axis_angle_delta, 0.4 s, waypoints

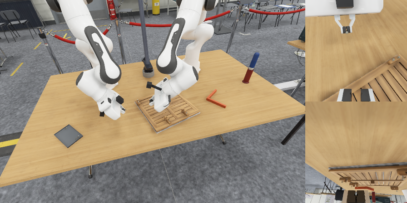R 499 -251 865, 9 56 -82, -100 6 -7, 2. L 514 -86 901, -20 -75 -63, -97 26 0, 12. Camera 1155 -205 1467, -74 14 -65, 23 97 -5

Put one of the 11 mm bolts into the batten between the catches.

right position: 0.3 9.0 0.9; rotation: 0.78 0.12 -0.61 11.7; gripper: 0.0
left position: 0.0 0.0 0.0; rotation: -0.26 -0.47 0.85 0.1
